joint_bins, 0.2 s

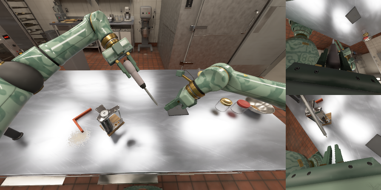R joints 88 55 -81 120 -102 71 -14, 435 -116 243, 7 57 -82, 83 -48 -27, 10. L joints 98 22 -70 66 -94 117 43, 514 42 376, -37 -59 -71, 56 -76 33, 35. Torso joints 309. Base. Head 0 44. Camera 160 -1 588, 72 0 -70, 0 -100 0

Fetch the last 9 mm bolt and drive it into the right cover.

127 126 127 122 125 133 150 24 131 131 127 131 127 130 127 58 128 128 128 128 128 128
